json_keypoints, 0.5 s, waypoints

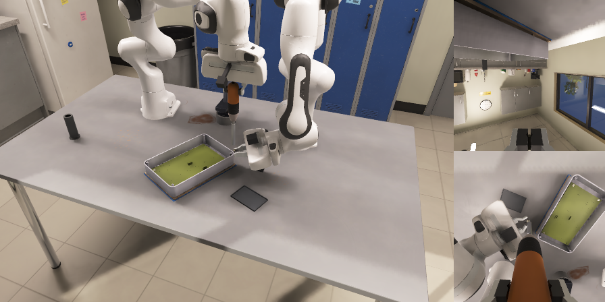R 434 199 402, -1 0 -100, 0 -100 0, 36. L 425 212 155, 41 -88 -25, 90 43 0, 3. Camera 1345 541 880, -75 -30 -59, -37 93 -1
{"right": {"points": [434.3, 199.0, 521.6, 433.7, 227.4, 401.7, 433.7, 171.0, 401.6]}, "left": {"points": [375.6, 317.7, 184.1, 435.6, 217.3, 154.7, 415.0, 207.6, 154.7]}}

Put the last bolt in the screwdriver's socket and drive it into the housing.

{"right": {"points": [430.7, 203.5, 506.6, 430.1, 214.0, 386.6, 430.1, 193.6, 386.6]}, "left": {"points": [375.6, 317.7, 184.3, 434.5, 216.8, 154.9, 416.1, 208.1, 154.8]}}
